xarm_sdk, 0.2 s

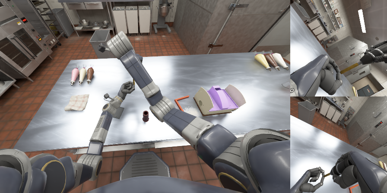R 569 34 311, 5 2 -100, 94 -33 4, 27, tips 16 27 124, 23 69 125, 6 69 124, -10 43 56, -22 41 51. L 576 29 182, 19 -96 22, -98 -19 -1, 0, tips 17 -40 106, 19 -52 108, 7 -45 63, -10 -43 56, -22 -42 51. Base. Camera 108 -4 675, 59 -4 -80, -7 -100 0
right.set_servo_cartesian([569.5, 33.5, 311.0, 177.6, -1.9, 70.5])
right.set_gripper_position(240)
right.move_thumb(16.0, 27.0, 123.6)
right.move_index(22.9, 69.3, 125.2)
right.move_middle(6.2, 69.0, 123.8)
right.move_ring(-10.0, 42.9, 55.9)
right.move_little(-21.7, 41.5, 51.1)
left.set_servo_cartesian([575.8, 29.4, 181.9, -2.2, -77.5, 103.4])
left.set_gripper_position(0)
left.move_thumb(17.4, -40.1, 106.4)
left.move_index(19.0, -52.0, 108.1)
left.move_middle(6.6, -44.8, 62.9)
left.move_ring(-10.5, -43.4, 55.9)
left.move_little(-22.0, -42.1, 51.1)
base.move(0.0, 0.0, 0.0)

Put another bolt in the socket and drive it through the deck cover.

right.set_servo_cartesian([569.4, 33.4, 310.5, 177.6, -1.8, 70.4])
right.set_gripper_position(106)
right.move_thumb(18.0, 55.2, 113.5)
right.move_index(21.5, 54.9, 121.2)
right.move_middle(6.6, 54.9, 118.6)
right.move_ring(-10.1, 42.8, 55.7)
right.move_little(-21.0, 40.7, 51.8)
left.set_servo_cartesian([575.6, 29.1, 181.9, -1.9, -77.6, 103.1])
left.move_thumb(19.4, -45.1, 103.4)
left.move_index(20.0, -48.0, 106.1)
left.move_ring(-10.7, -43.7, 55.5)
left.move_little(-21.5, -42.1, 51.1)
base.move(0.0, -0.2, 0.0)
